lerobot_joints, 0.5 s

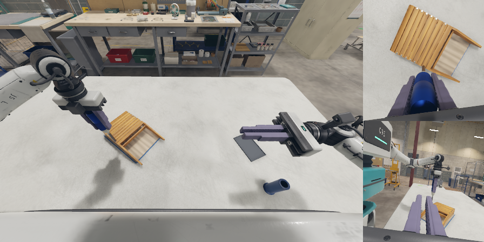R joints -9 64 -3 107 -28 73 -94, 340 -192 304, 0 100 0, 100 0 0, 10. L joints 58 59 -52 106 -103 104 40, 439 330 199, 0 2 -100, 0 -100 -2, 37. Torso joints 409. Base. Head 0 52. Camera 145 0 610, 62 0 -79, 0 -100 0
{"right_j1.pos": -9.2, "right_j2.pos": 63.8, "right_j3.pos": -2.6, "right_j4.pos": 107.2, "right_j5.pos": -27.6, "right_j6.pos": 73.5, "right_j7.pos": -93.5, "right_grip.pos": 8, "left_j1.pos": 58.3, "left_j2.pos": 58.9, "left_j3.pos": -52.2, "left_j4.pos": 106.0, "left_j5.pos": -103.5, "left_j6.pos": 104.5, "left_j7.pos": 39.9, "left_grip.pos": 29, "t1.pos": 408.5, "forward.pos": 0.0, "left.pos": 0.0, "turn_left.pos": 0.0, "pan.pos": 0.1, "tilt.pos": 52.0}

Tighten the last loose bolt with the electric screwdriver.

{"right_j1.pos": -9.2, "right_j2.pos": 63.8, "right_j3.pos": -2.6, "right_j4.pos": 107.2, "right_j5.pos": -27.6, "right_j6.pos": 73.5, "right_j7.pos": -93.5, "right_grip.pos": 8, "left_j1.pos": 57.7, "left_j2.pos": 60.3, "left_j3.pos": -51.8, "left_j4.pos": 106.4, "left_j5.pos": -102.6, "left_j6.pos": 102.8, "left_j7.pos": 34.6, "left_grip.pos": 0, "t1.pos": 408.6, "forward.pos": -0.1, "left.pos": -0.1, "turn_left.pos": 0.0, "pan.pos": 0.2, "tilt.pos": 52.1}
